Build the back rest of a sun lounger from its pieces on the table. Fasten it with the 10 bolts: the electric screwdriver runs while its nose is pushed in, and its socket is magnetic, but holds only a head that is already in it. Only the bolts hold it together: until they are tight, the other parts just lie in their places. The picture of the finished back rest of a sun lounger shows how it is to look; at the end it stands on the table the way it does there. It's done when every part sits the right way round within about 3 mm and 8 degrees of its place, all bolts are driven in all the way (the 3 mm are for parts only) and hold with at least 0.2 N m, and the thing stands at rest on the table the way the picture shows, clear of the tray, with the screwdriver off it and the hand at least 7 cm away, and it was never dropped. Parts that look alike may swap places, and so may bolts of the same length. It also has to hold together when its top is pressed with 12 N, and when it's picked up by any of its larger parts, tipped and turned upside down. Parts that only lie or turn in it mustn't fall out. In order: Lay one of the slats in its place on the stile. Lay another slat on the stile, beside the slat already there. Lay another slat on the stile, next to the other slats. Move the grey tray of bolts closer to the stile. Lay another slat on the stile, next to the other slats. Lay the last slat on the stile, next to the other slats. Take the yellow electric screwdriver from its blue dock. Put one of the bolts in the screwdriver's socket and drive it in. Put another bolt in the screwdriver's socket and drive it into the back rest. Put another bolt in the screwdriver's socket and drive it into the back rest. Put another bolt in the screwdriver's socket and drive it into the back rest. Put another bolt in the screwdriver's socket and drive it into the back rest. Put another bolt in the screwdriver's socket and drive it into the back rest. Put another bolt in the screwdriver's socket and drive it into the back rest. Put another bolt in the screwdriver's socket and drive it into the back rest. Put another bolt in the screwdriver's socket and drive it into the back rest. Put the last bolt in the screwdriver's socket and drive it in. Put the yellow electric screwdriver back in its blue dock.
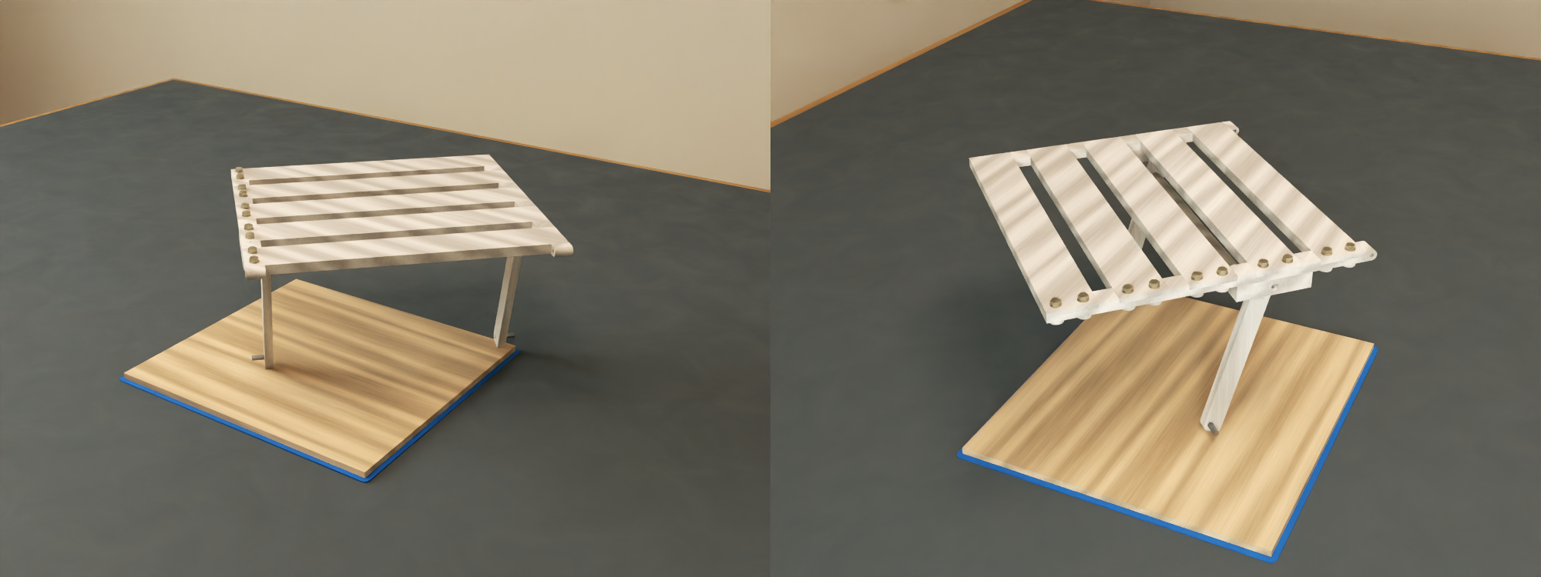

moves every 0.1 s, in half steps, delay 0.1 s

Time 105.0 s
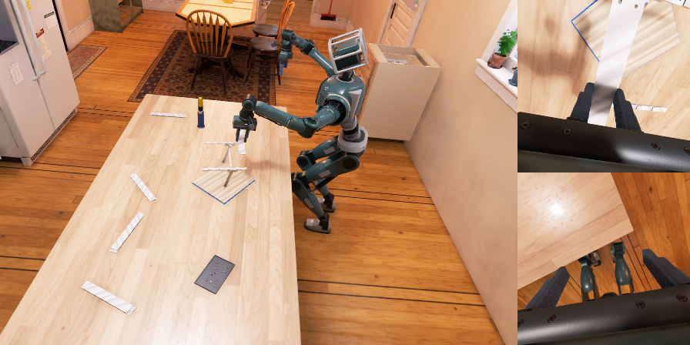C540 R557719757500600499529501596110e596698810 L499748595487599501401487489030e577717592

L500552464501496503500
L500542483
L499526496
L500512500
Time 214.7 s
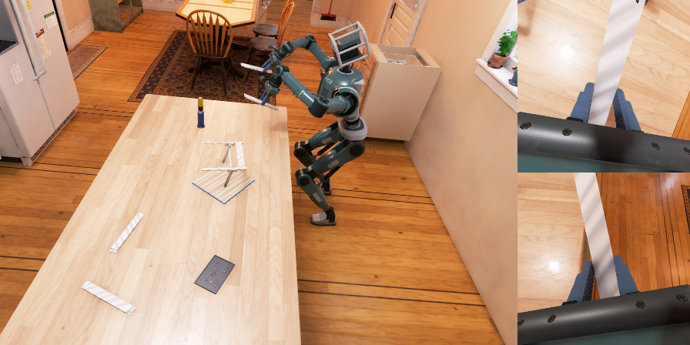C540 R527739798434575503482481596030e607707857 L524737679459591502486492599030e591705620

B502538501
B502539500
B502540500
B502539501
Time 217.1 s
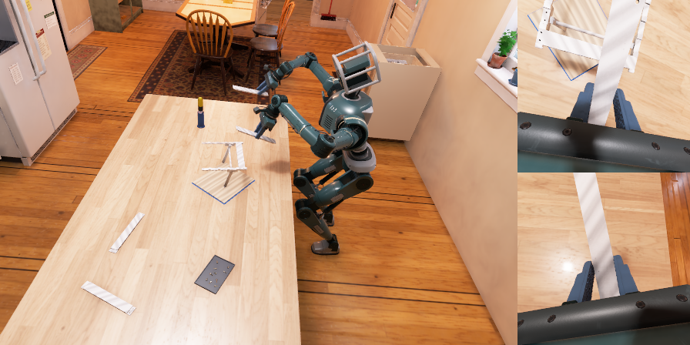C540 R519739718434575502481481596030e598707778 L517737599459591502485492599030e585705541

B500503501
hold
hold
hold
hold
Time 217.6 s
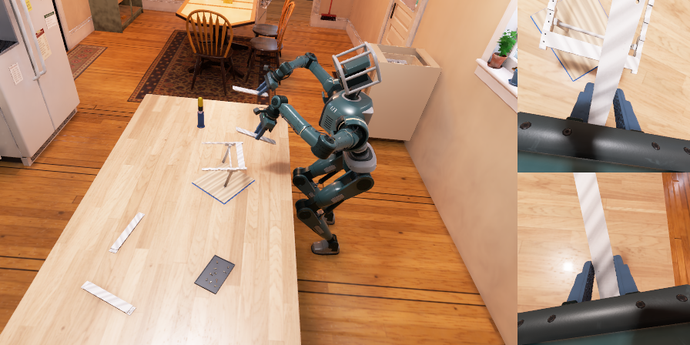C540 R519739717434575502481481596030e598707777 L517737598459591502485492599030e585705540

hold
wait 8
L498500499503494499500
L492502497506484496500
L482506496513470494500
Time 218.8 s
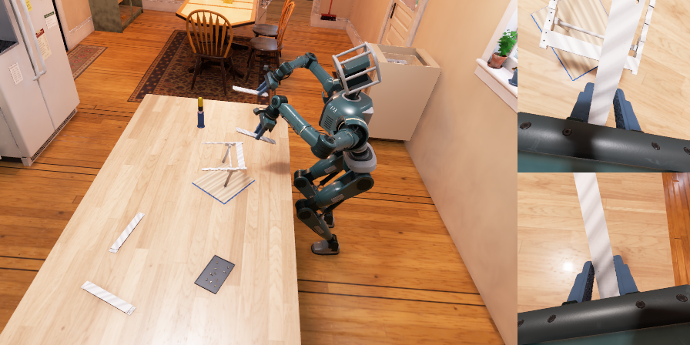C540 R519739717434575502481481596030e598707777 L517737597460591501482490598030e585705540

L469508491519454490500
L456512486524440487500
L446516485524434487500
L440520483522432487500
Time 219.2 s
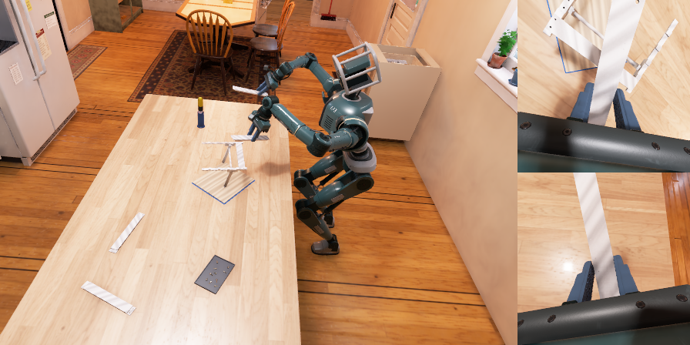C540 R519739717434575502481481596030e598707777 L508740595468595502441479578030e579706545

L436522483522430487500
L438526484519430488500
L442528485517428487500e463502548
L450532486515432488500
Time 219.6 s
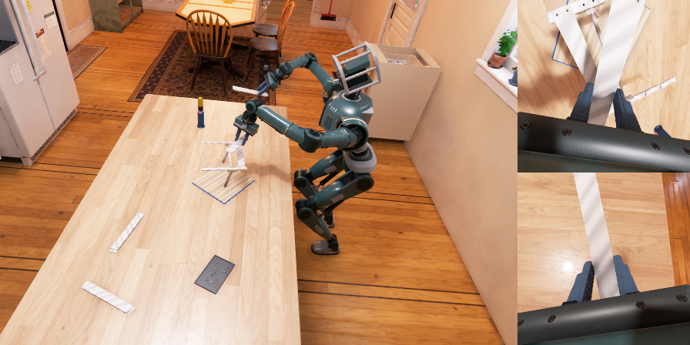C540 R519739717434575502481481596030e598707777 L494746591478598502408479532030e571707555

L460538488513436488500
L471542492510446489500
L482540496506462494500
L492532497503478497500
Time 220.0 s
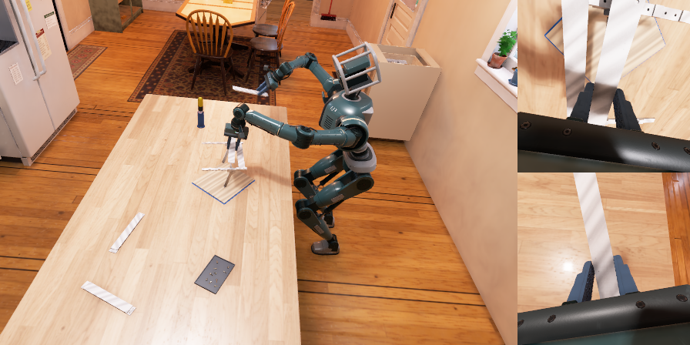C540 R519739717434575502481481596030e598707777 L488753589485599502401485494030e566709562

L498522499
L500512500500498500500
L502504501
hold
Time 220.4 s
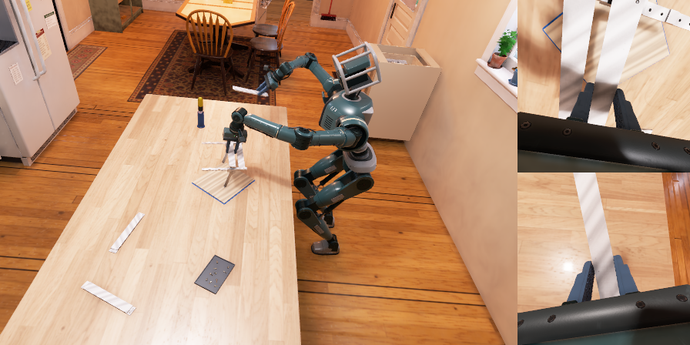C540 R519739717434575502481481596030e598707777 L488757589486599502402486487030e565712562

hold
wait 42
L500504500
L500510500
L500514500
